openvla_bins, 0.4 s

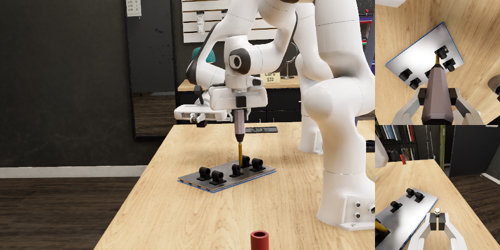R 29 -20 2046, -34 40 -85, -93 -3 36, 3. L 181 -27 1944, 6 97 22, 99 -8 11, 33. Camera 600, -5 -97 -22

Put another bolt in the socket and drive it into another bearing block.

128 128 128 128 128 128 2 128 126 128 128 128 128 72
